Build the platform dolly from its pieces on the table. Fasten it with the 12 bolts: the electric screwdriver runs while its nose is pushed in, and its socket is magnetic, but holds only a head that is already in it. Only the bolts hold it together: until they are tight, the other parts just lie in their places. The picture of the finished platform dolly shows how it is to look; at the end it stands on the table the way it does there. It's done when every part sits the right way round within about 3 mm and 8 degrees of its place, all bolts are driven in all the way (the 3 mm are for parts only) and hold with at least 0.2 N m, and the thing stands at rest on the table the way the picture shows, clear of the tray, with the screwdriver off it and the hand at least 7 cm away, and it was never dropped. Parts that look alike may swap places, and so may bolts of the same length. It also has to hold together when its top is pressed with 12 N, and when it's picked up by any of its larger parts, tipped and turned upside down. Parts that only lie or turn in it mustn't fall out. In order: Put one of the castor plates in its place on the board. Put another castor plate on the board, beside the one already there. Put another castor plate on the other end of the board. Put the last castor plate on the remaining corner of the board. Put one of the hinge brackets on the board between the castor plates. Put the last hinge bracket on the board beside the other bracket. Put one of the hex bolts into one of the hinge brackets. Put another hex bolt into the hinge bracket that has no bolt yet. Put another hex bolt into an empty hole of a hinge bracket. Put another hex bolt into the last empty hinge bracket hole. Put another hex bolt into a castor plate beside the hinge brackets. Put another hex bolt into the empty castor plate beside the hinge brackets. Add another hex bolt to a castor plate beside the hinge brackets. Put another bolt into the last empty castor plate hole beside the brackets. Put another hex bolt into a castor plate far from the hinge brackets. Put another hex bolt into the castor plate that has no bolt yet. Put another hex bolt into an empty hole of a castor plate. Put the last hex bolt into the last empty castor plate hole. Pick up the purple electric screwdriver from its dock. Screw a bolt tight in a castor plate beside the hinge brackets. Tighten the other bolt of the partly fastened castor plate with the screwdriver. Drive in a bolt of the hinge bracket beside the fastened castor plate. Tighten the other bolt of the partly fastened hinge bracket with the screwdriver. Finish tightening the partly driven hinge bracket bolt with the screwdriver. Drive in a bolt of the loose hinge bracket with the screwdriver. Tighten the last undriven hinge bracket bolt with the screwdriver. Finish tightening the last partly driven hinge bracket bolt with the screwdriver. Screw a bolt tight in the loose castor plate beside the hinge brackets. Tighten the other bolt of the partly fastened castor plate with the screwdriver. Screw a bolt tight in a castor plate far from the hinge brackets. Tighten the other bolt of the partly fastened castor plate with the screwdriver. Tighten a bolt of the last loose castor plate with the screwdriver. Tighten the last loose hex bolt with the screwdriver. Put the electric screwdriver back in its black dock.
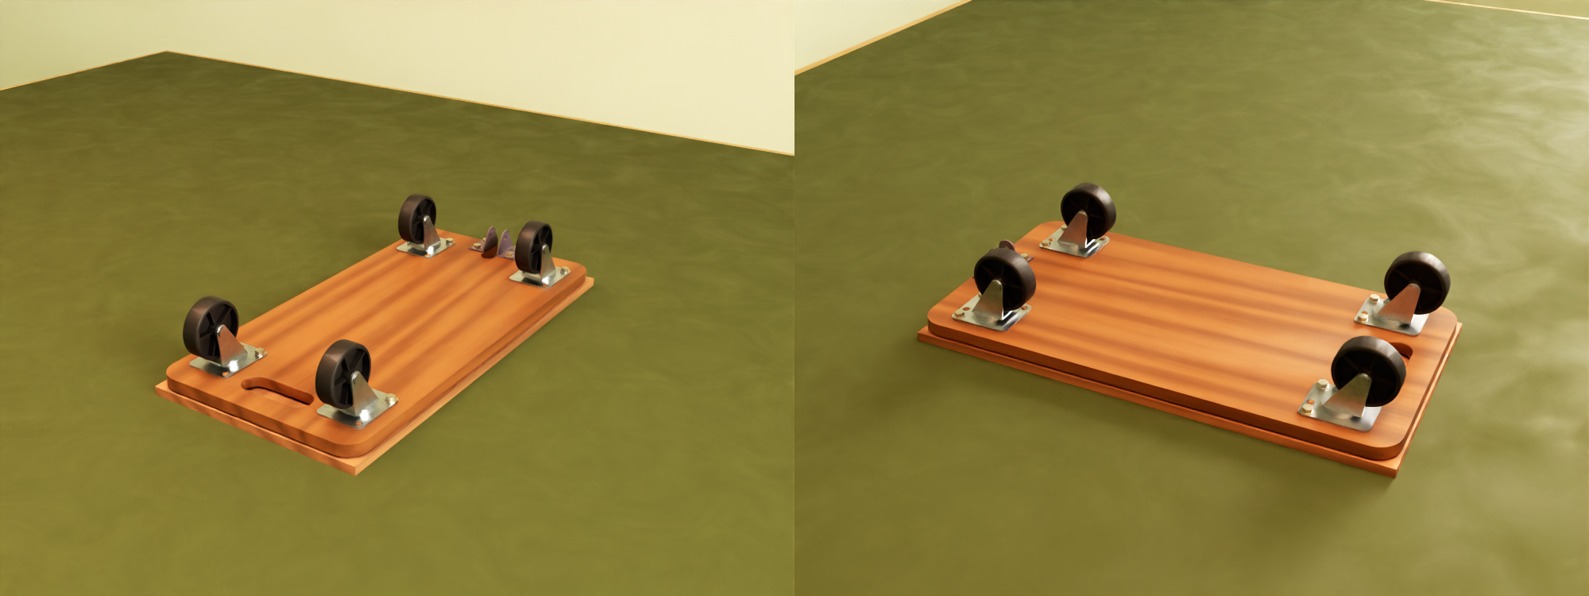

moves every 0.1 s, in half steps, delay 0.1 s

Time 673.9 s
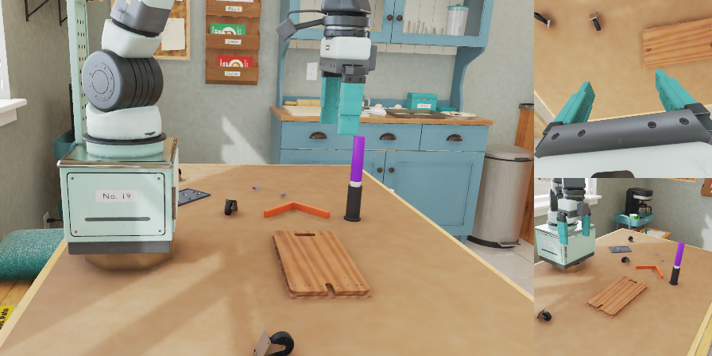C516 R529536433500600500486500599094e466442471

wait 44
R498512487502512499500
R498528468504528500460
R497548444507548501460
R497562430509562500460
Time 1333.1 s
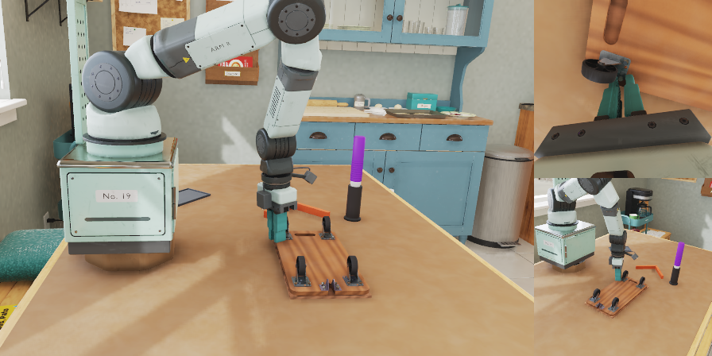C516 R511616516506600503556499417011e512489471

hold
hold
hold
hold
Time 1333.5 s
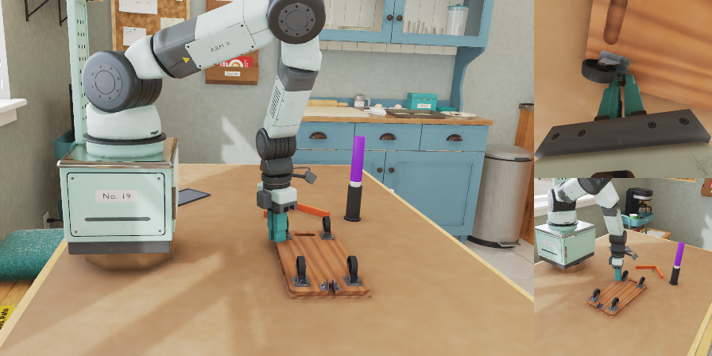C516 R511616516506600503556499417011e512489471

hold
hold
hold
hold
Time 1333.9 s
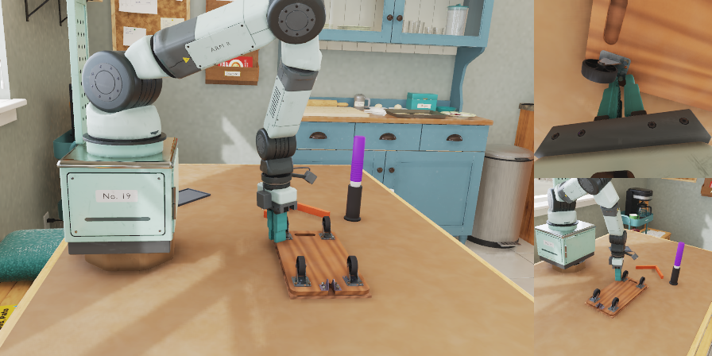C516 R511616516506600503556499417011e512489471

hold
hold
hold
hold
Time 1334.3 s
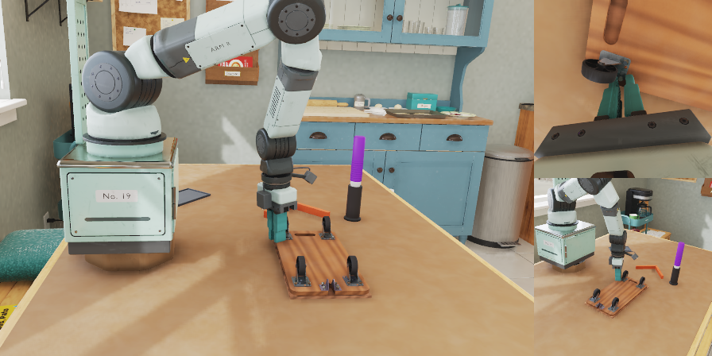C516 R511616516506600503556499417011e512489471

hold
hold
hold
hold
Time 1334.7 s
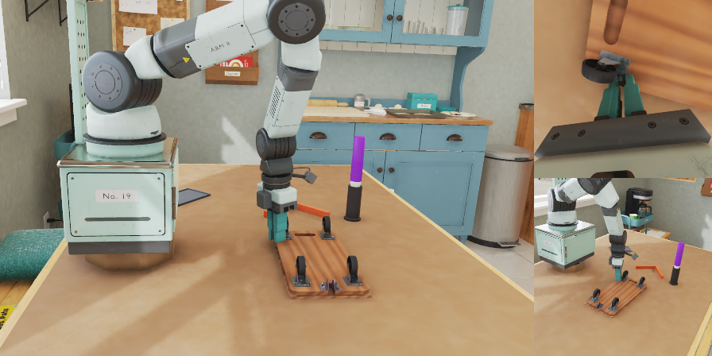C516 R511616516506600503556499417011e512489471

hold
hold
hold
hold
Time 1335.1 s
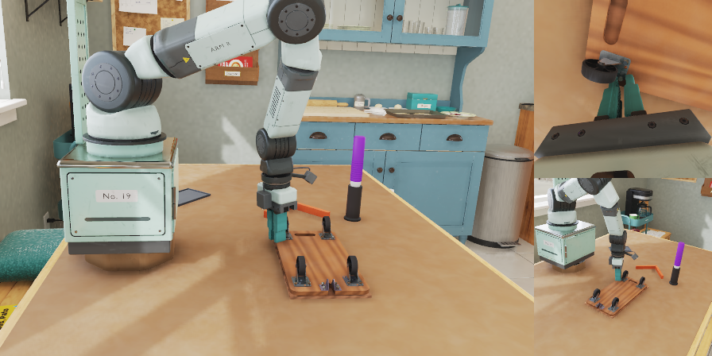C516 R511616516506600503556499417011e512489471

hold
hold
hold
hold
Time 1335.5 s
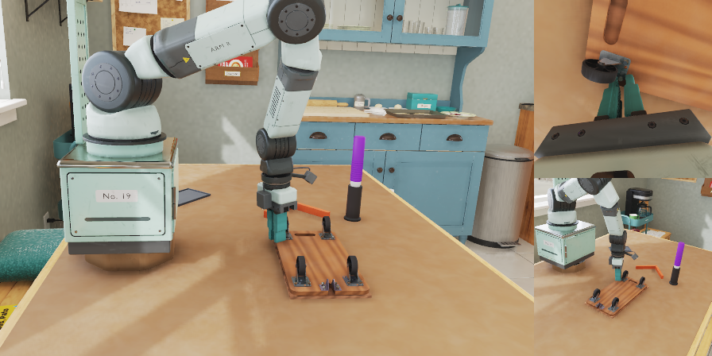C516 R511616516506600503556499417011e512489471

hold
hold
hold
R498500501
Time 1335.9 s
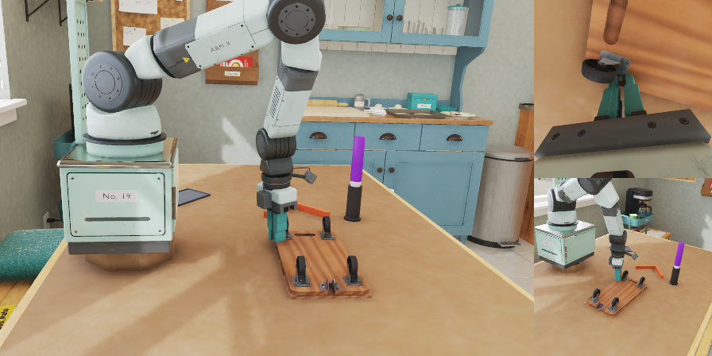C516 R511616516506600503556499417011e512489471

R497492499
R497480499e489484492
R496462497500502500500
R497444499500506500500
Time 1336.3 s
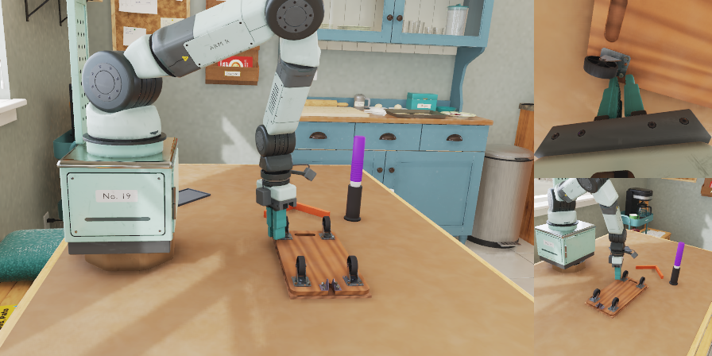C516 R510610515506600502555499417011e510485469

R508424507501514502500
R519412515501524502500
R534406519503536501500e446428499
R544410521502546504540
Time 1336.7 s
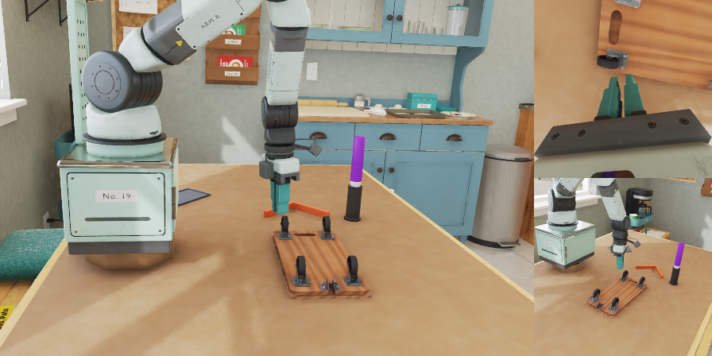C516 R514594518506600502541500409011e500468471

R550410529502556504540
R550414538502562504540
R555420540502568504540
R559424540502572504540
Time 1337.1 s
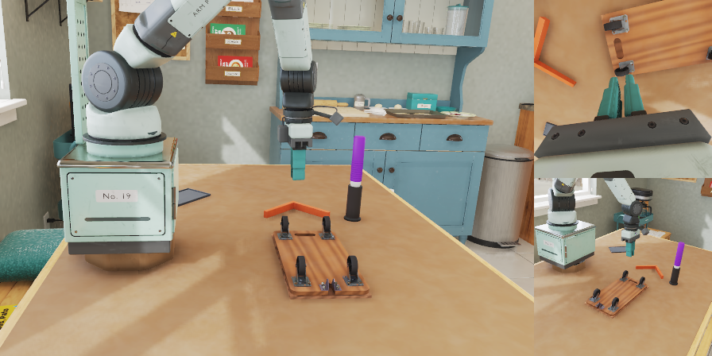C516 R525576525504600502498502400011e493461473

R561424544502576504540
R561426548502578504540
R560432551502580504530e504496540
R562434555502584504500
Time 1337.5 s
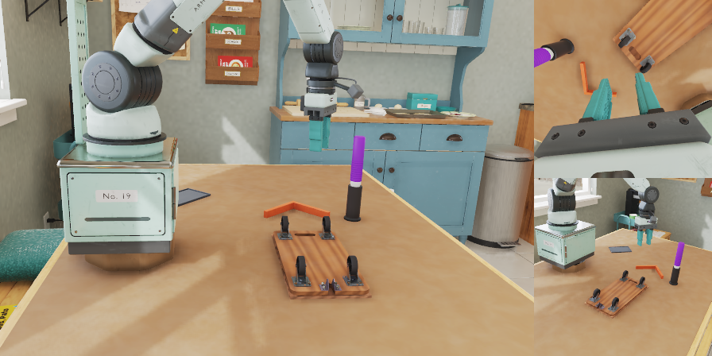C516 R539558537502600501438502422054e493458481

R558440556501582502500
R557444563501584502500
R558452565501586502500
R558464565499584503500
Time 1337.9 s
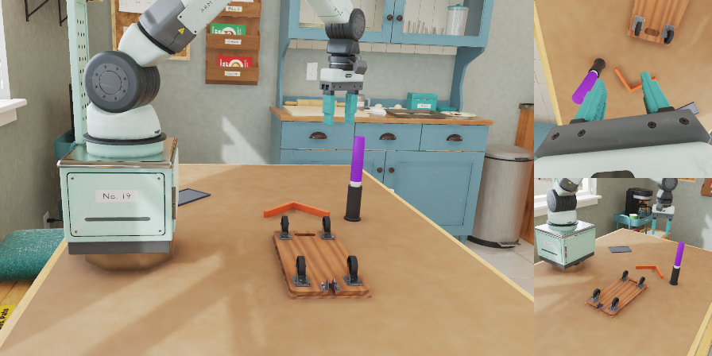C516 R551547550501600501404501473054e495460493

R554476567499584503500
R553490568499582503500
R549512565500578500500
R543530561500572500500
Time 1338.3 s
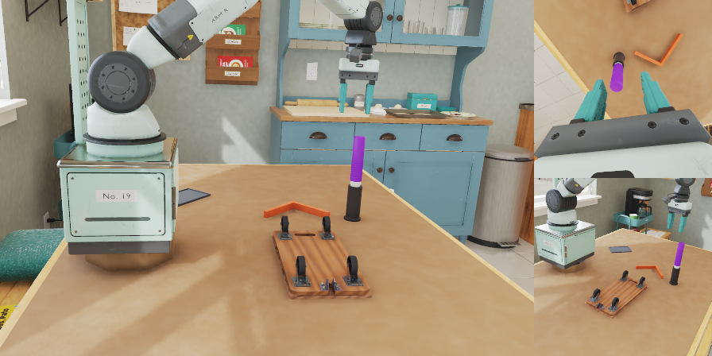C516 R561546563500600500403500526054e502470510

R529544542500550500500
R517546525499530498500
R506530513499514498500
R501510506
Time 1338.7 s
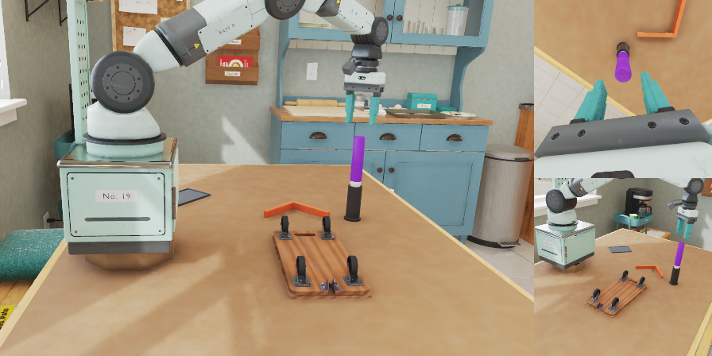C516 R565554569500600499413500550054e505477518

hold
hold
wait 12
R502502499
R502518499
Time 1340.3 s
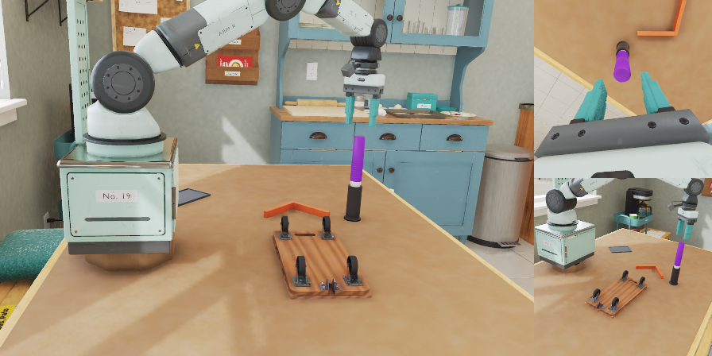C516 R565554569500600499413500550054e505477517

R502538499e513518496
R502560499
R500572500
R499578503
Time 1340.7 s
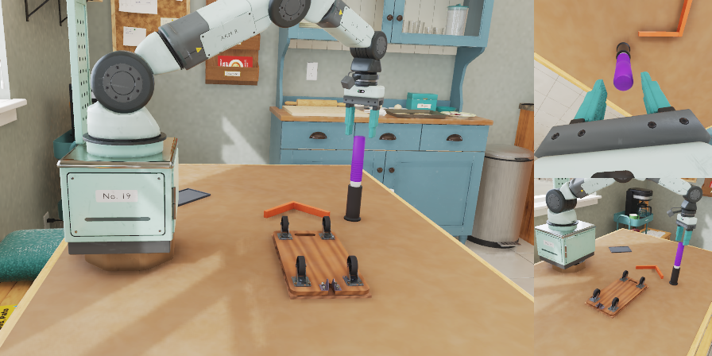C516 R565565569500600499413500550054e508482517

R499574503
R501564502
R500552500
R502536499
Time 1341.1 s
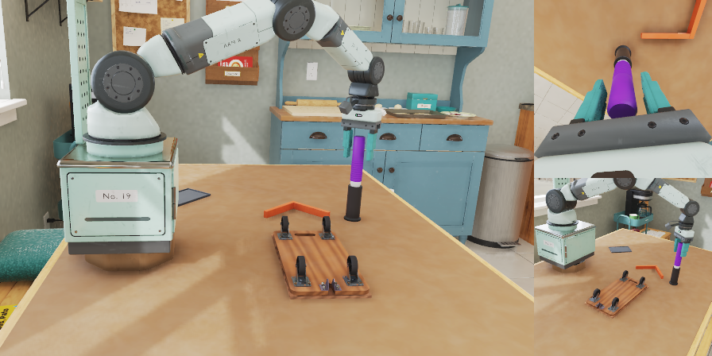C516 R565580569500600499413500550054e510488519

R502520499
R502510499
R500506500
hold
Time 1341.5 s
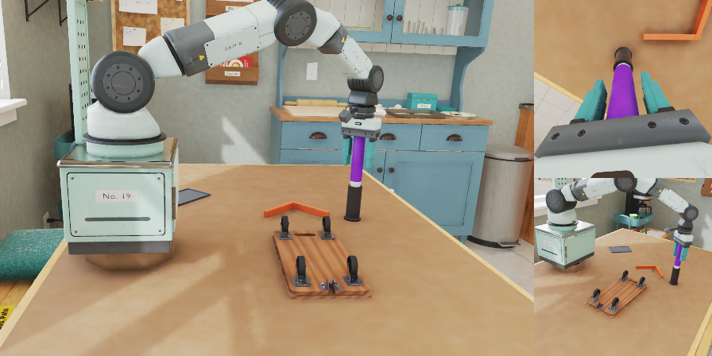C516 R566582569500600499413500550054e511490519

hold
R500498500500500500460
R500498500500500500460
R500500500500500500460
R500500500500500500460
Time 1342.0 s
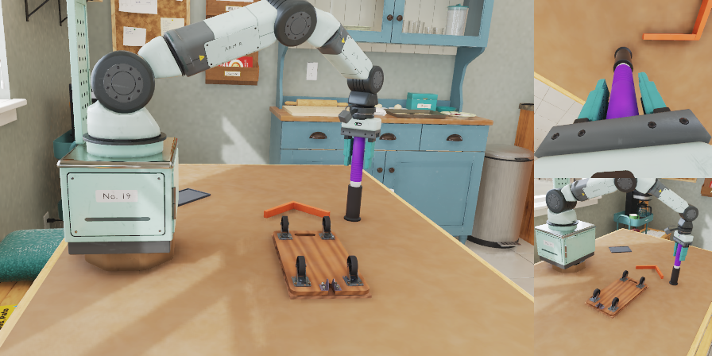C516 R566582569500600499413500550032e511490519

R500500500500500500468
hold
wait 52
R501486497
R500466496
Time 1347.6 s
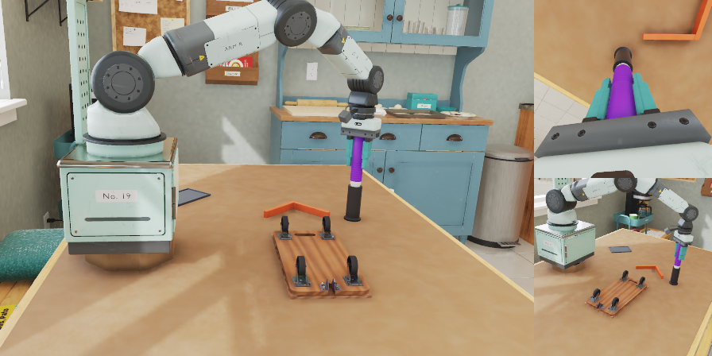C516 R566582569500600499413500550032e511490519

R499438498
R496418502
R496408502
R499408498
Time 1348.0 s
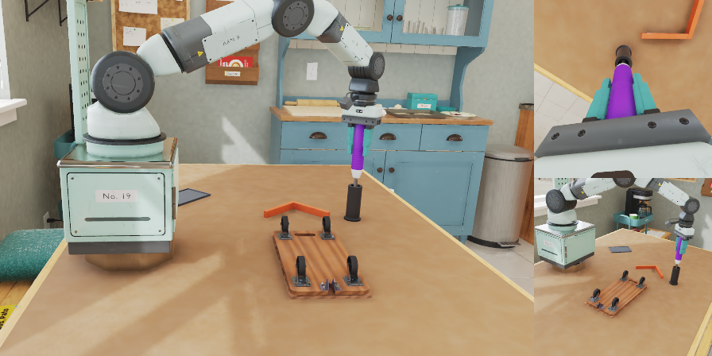C516 R565566569500600499413500550032e507482517

R503418488500498500500
R508426472500496500500
R513444445500492500500
R517462421500488500500
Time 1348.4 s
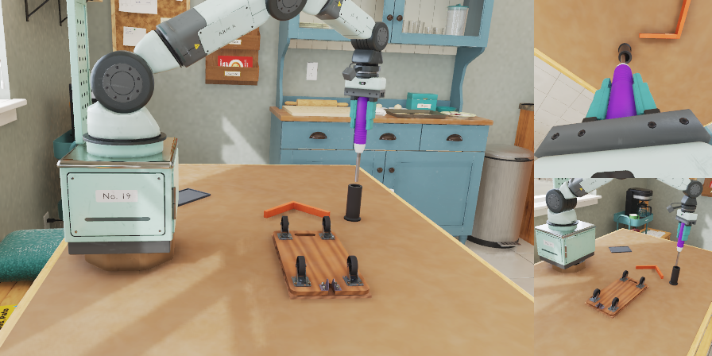C516 R566552565500600499412500548032e505475513

R515480406500484500500e498476432
R511490399500484500500
R511496393500484500500
R510500395498484501500
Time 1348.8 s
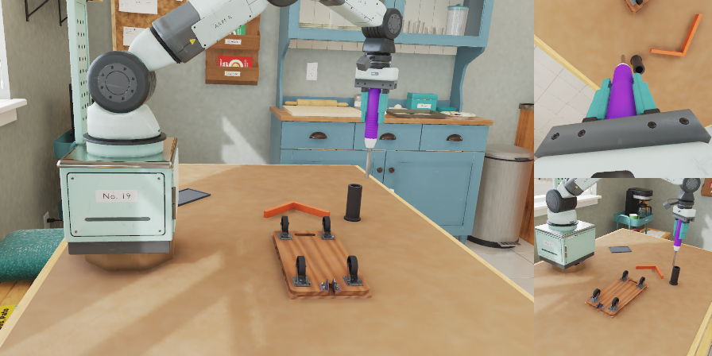C516 R569549541500600500407500537032e503469498

R502502399498484501500
R497504397500484500500
R492506395500482500500
R490508401498482501500
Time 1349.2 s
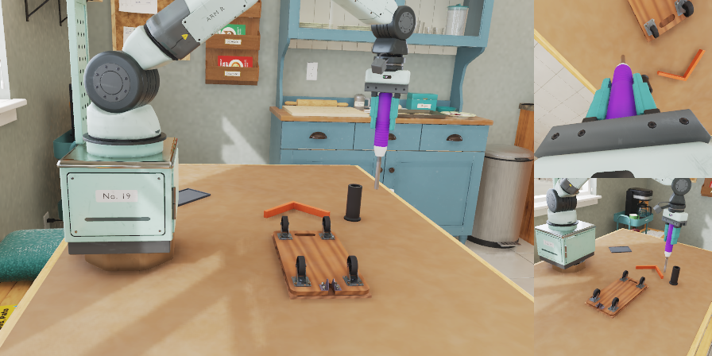C516 R569550522500600500404500526032e500465485

R487506400498484501500
R484508397500484500500
R480510399500482500500
R475514397500482500500
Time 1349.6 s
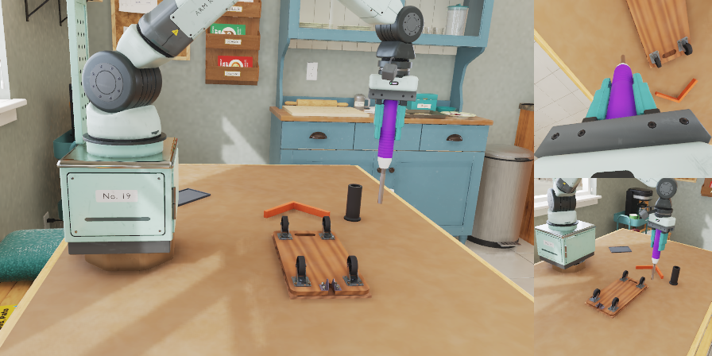C516 R566552498500600499401500512032e495462473

R471518403500484500500e471494441
R465520404498484501500
R459524411498482501500
R457530414500482500500
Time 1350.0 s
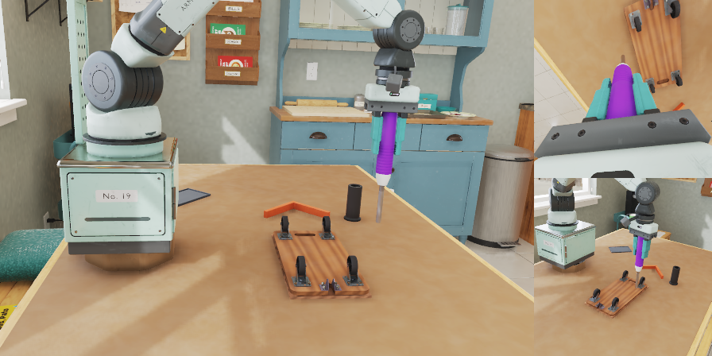C516 R560556480500600499400500501032e489460461

R458542422501484502500
R466550434501486502500
R478548459
R489542481
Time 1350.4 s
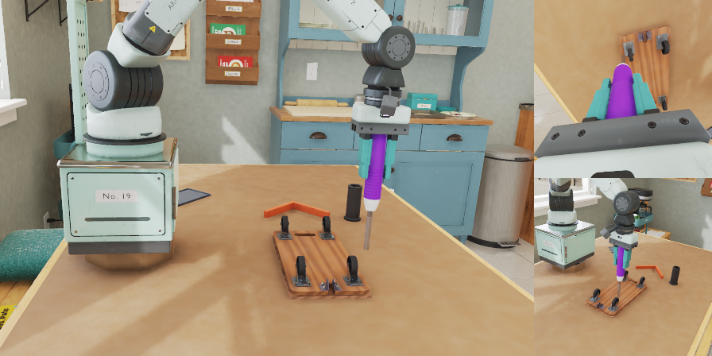C516 R552566465499600499401499490032e486462453

R495532494
R500516500499498498500
R500506500
R500504500
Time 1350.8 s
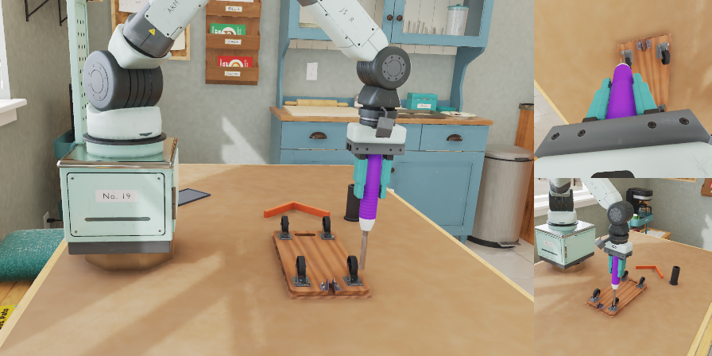C516 R551572464500600499401500489032e487464452

hold
hold
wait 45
R500500500
R504508500
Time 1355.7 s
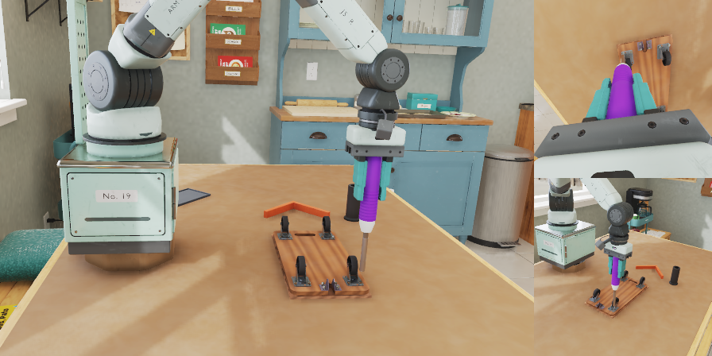C516 R551573464500600499401500489032e487464452

R506516499
R504518500
R502516499
R500512500
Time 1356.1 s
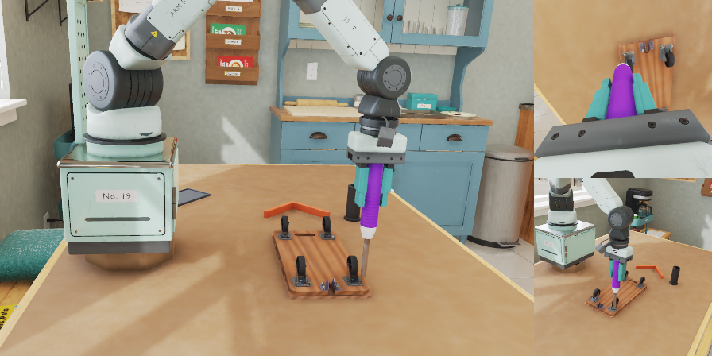C516 R552576464500600499401500489032e490466452

R500508500
R500504500
R500504500
hold
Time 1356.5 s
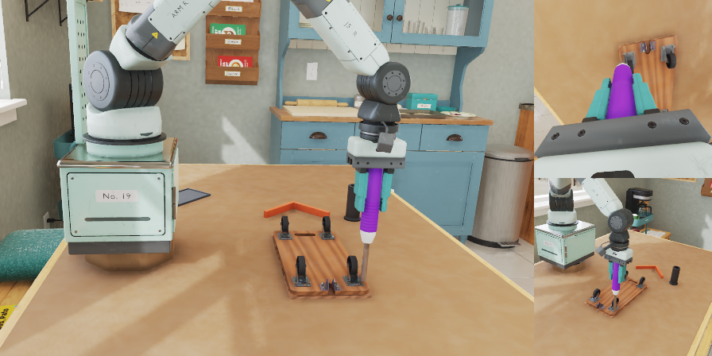C516 R552578464500600499401500489032e490467452

R500504500
R502504499
R503504501
R504502500
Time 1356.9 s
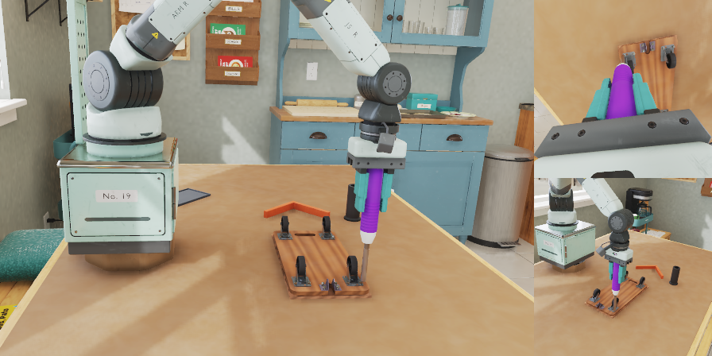C516 R552578464500600499401500489032e491467452

R503500501
hold
R498498501
R495498498
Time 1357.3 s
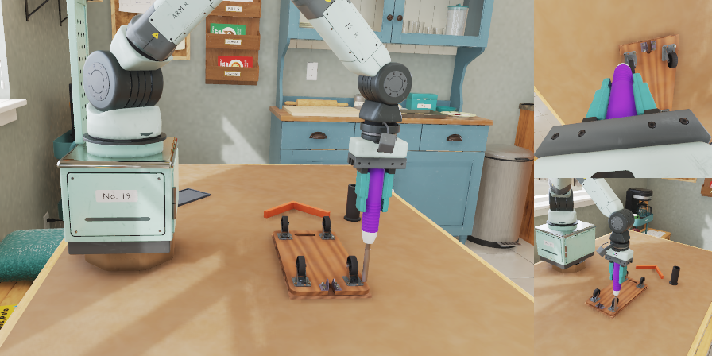C516 R553578464500600499401500489032e491467452

R494498496
R494498496
R496500500
hold
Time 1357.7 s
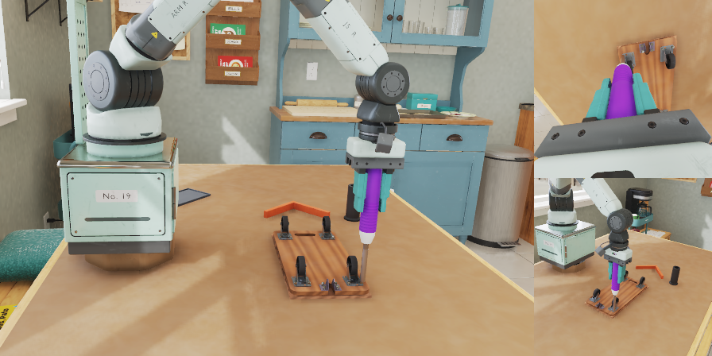C516 R551578463500600499401500489032e490467452

hold
hold
hold
hold
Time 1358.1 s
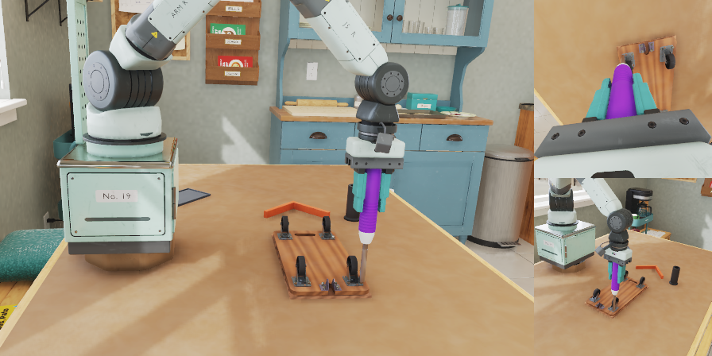C516 R551578463500600499401500489032e490467452

hold
hold
hold
R500502500
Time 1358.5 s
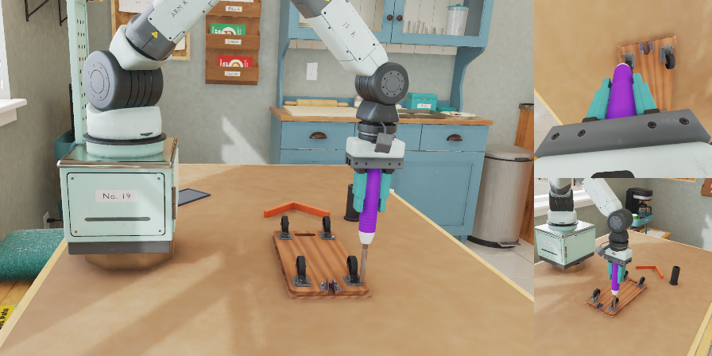C516 R551578463500600499401500489032e490467452

R500504500
R500506500
hold
hold
